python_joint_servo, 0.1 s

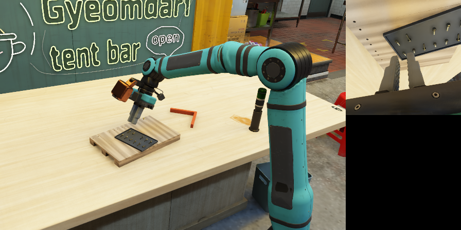R joints -8 10 103 32 71 -103, 715 202 88, -8 50 -86, -99 -15 0, 14. Base. Camera -257 784 725, 68 -56 -47, -60 -80 7
arm.servo_j([-0.134, 0.183, 1.790, 0.565, 1.236, -1.797])
arm.gripper.move(0.014)
base.move(0.000, 0.000, 0.000)

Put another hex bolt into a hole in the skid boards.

arm.servo_j([-0.097, 0.195, 1.885, 0.914, 1.293, -2.016])
